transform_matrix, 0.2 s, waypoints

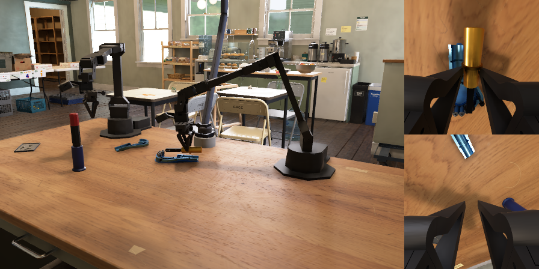R 366 -308 169, 1 0 -100, 53 85 1, 19. L 235 67 61, 3 9 -100, 94 35 6, 24. Camera 1244 776 450, -81 -52 -26, -54 84 0
right matrix: -0.850 0.526 0.012 0.366 0.526 0.850 0.003 -0.308 -0.009 0.009 -1.000 0.169; gripper: 0.019
left matrix: -0.352 0.936 0.029 0.235 0.933 0.348 0.092 0.067 0.076 0.060 -0.995 0.061; gripper: 0.024

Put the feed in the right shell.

right matrix: -0.850 0.526 0.011 0.366 0.526 0.850 0.002 -0.308 -0.008 0.008 -1.000 0.169; gripper: 0.018
left matrix: -0.352 0.936 0.030 0.234 0.933 0.348 0.091 0.067 0.075 0.060 -0.995 0.061; gripper: 0.014
